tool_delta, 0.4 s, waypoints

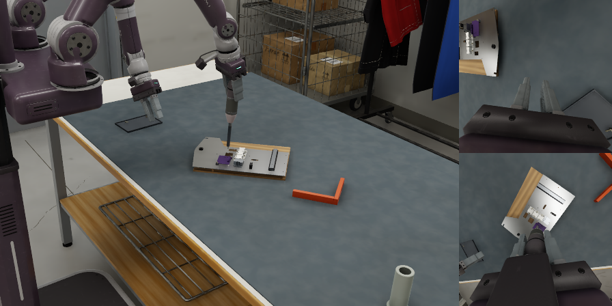R 29 597 1583, 16 97 19, 55 7 -83, 36. L -241 770 1795, 35 86 -37, -84 46 28, 24. Base. Camera 845, 1 45 89, 100 -2 0

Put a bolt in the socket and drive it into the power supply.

R512519526490502504490 L471519485485497554500 B500500500
